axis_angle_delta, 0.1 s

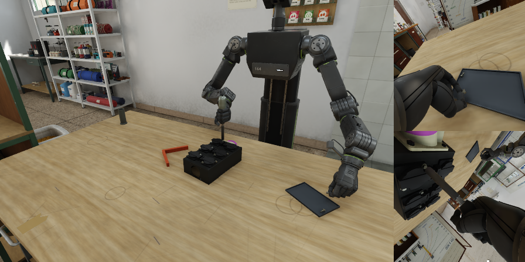R 556 -72 193, 96 -26 -14, 23 95 -20, 0, tips 30 53 86, 17 30 58, 4 26 62, -7 23 59, -18 23 58. L 579 403 28, 8 -33 -94, -97 -24 0, 0, tips 15 -33 90, 16 -45 92, 5 -37 57, -8 -35 50, -18 -34 46. Base. Camera 1338 426 577, -72 -55 -42, -59 81 -5

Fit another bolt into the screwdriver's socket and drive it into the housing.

right position: -0.1 0.1 2.0; rotation: 0.58 0.81 0.02 0.3; thumb: -0.1 0.2 -0.1; index: 0.0 0.7 -1.2; middle: 0.0 1.3 -1.3; ring: -0.2 1.4 -1.4; little: -0.1 1.1 -2.2
left position: -3.7 -3.9 -0.1; rotation: -0.01 0.01 1.00 4.5; thumb: 0.0 -0.2 -0.1; index: 0.0 0.3 -0.2; middle: 0.0 0.0 0.0; ring: 0.0 0.0 -0.1; little: 0.0 0.0 0.0
base: 0.0 0.0 0.0
